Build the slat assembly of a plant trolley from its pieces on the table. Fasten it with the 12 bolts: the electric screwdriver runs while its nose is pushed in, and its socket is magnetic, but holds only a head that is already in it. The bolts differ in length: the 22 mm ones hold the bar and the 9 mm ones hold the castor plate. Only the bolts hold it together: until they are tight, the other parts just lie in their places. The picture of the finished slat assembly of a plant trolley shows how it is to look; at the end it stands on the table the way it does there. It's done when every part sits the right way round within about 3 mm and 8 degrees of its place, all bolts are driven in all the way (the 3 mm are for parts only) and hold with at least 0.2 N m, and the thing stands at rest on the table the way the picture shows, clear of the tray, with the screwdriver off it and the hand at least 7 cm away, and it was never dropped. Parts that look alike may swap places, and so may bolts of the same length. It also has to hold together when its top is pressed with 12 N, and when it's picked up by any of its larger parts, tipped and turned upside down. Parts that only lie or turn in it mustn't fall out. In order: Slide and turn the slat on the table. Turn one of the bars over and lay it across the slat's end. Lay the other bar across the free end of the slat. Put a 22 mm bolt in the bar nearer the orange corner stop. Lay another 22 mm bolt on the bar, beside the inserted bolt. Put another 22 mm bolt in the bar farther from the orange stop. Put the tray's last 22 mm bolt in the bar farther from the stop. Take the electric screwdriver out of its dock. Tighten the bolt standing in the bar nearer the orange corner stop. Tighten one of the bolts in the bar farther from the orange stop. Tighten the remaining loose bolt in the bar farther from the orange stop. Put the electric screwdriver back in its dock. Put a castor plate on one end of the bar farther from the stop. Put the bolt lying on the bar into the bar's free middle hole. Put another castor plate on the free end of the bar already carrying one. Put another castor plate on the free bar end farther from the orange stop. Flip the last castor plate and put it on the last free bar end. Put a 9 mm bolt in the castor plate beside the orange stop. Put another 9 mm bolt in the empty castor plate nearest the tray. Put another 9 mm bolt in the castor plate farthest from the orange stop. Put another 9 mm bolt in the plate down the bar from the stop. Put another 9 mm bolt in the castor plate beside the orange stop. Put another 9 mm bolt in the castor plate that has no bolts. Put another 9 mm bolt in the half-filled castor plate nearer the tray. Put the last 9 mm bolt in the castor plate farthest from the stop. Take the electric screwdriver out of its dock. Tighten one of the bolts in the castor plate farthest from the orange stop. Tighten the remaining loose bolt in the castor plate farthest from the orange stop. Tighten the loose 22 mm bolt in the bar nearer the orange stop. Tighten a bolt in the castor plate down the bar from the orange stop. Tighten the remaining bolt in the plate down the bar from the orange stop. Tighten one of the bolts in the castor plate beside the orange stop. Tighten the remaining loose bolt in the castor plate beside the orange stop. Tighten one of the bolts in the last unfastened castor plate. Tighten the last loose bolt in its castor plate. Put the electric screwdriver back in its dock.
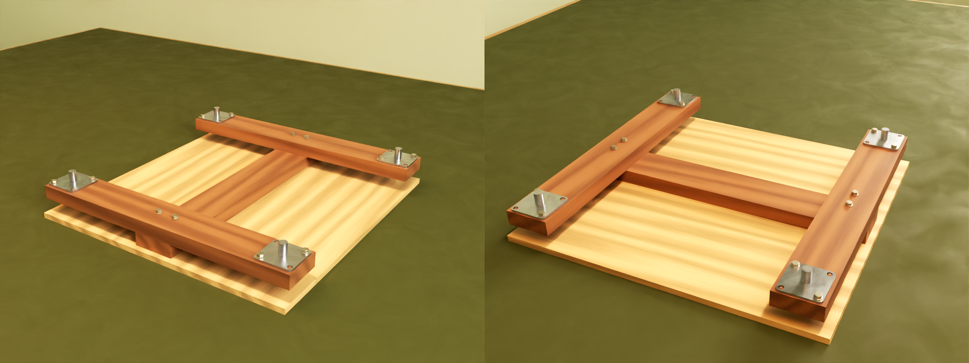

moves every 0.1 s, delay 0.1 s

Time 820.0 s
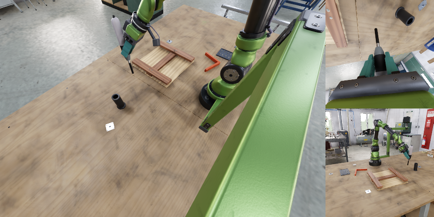C562 R455580364441581496476478405032e557501345

R479493455510503502500
R481494454509503503500
R485496455508502504500
R489499457508502505500
R492502464507502505500
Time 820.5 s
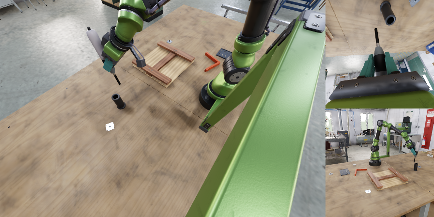C562 R444577339438578513472494404032e551501337

R494505472505501504500
R497507483503500503500
R499507492
R500504497
hold
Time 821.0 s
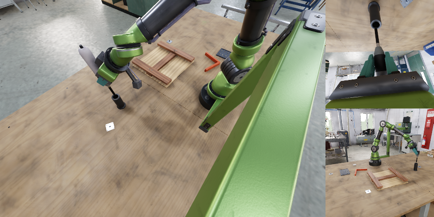C562 R442580326434572520471500404032e547503331

hold
R500499500
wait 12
R500502500
R501507500
R501515500
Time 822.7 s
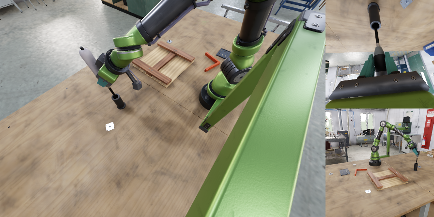C562 R442581326434572520471500404032e546503331

R501522499
R501527499
R501530500
R500529500e484508495
R500526499
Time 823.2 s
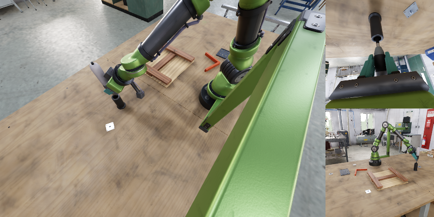C562 R442596325434573520471500404032e541506328

R499519500
R500513499
R501508500
R501505500
hold
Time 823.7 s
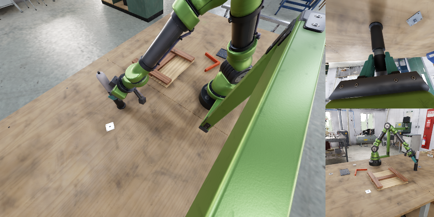C562 R442604325434572520471500404032e535509325

hold
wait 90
R499503500500500500524
hold
hold
hold
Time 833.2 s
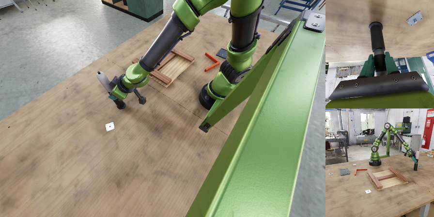C562 R442604325434572520471500404032e535509325

hold
hold
R502499500
R506499499e503498505
R511498497
